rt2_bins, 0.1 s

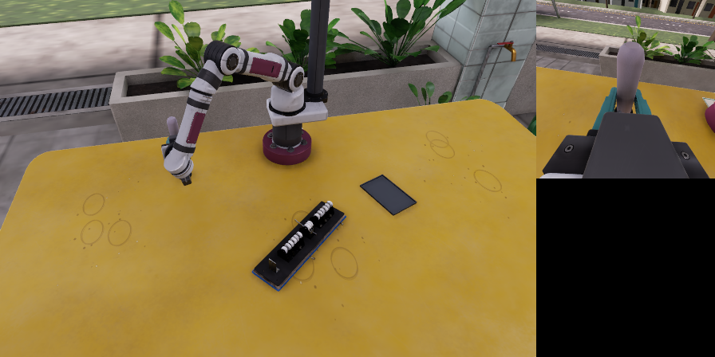R 58 -362 144, -93 -8 -35, -9 100 0, 30. Camera 1053 -237 860, -73 11 -68, 18 98 -2

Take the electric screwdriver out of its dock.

0 128 128 128 128 128 128 255
